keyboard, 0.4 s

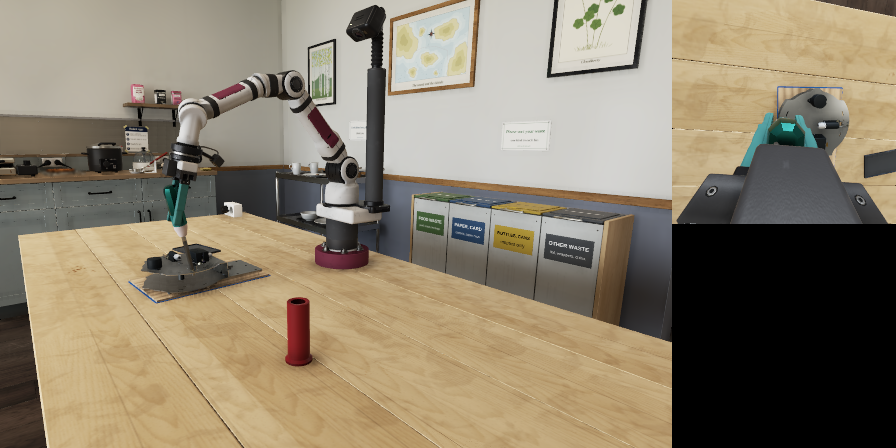R -378 180 983, -21 97 -6, -61 -9 79, 31. Camera 377, 0 19 98, 100 -1 0

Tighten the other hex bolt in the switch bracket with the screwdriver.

> f4 w1 x31
